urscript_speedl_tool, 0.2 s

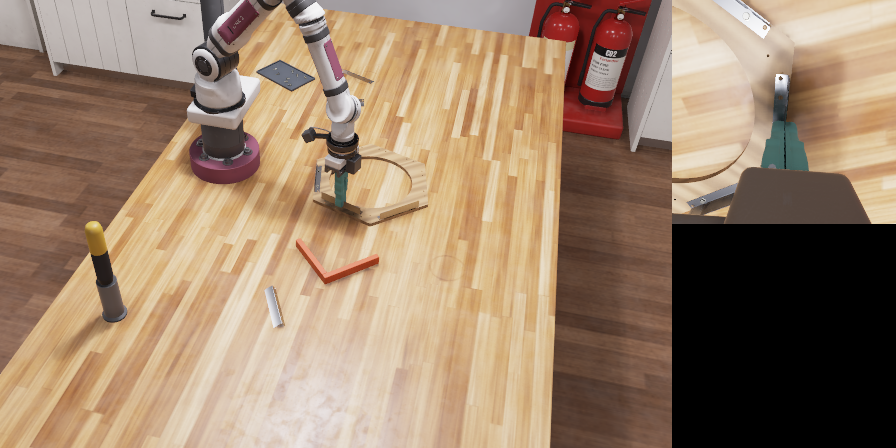R 33 1069 1285, 0 100 0, -53 0 -85, 0. Camera 1107, 1 66 75, 100 -2 0

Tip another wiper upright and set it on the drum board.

speedl(in_tool([0.009, -0.001, 0.018, 0.00, 0.00, 0.00]), a=5)
rq_move(255)
